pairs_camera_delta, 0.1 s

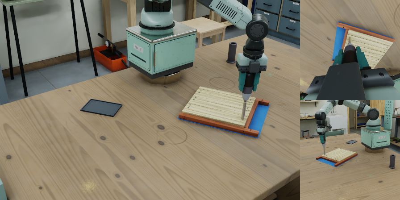R 352 -48 1288, 0 86 51, -100 1 -2, 36. Camera 778, 0 -87 -50

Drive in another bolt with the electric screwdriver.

position x=-1 y=+3 z=+2 rotation rx=+0.0 ry=+0.0 rz=+0.1 grip=-10
